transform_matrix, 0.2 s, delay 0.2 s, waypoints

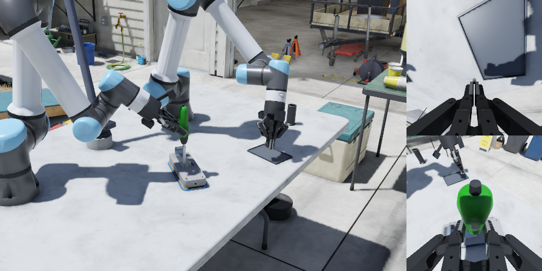R 401 -10 175, 57 55 -61, 70 -72 1, 31. L 599 278 75, 12 -34 -93, 58 79 -21, 2. Camera 1243 -1134 758, -51 76 -40, 83 56 2
right matrix: 0.430 0.698 0.573 0.401 0.435 -0.716 0.546 -0.010 0.791 0.014 -0.611 0.175; gripper: 0.031
left matrix: -0.805 0.580 0.123 0.599 0.516 0.787 -0.339 0.278 -0.294 -0.209 -0.933 0.075; gripper: 0.002

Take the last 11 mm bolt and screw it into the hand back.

right matrix: 0.430 0.693 0.579 0.400 0.428 -0.721 0.545 -0.010 0.795 0.013 -0.606 0.175; gripper: 0.022
left matrix: -0.976 0.203 0.083 0.579 0.142 0.873 -0.467 0.265 -0.167 -0.443 -0.881 0.096; gripper: 0.000
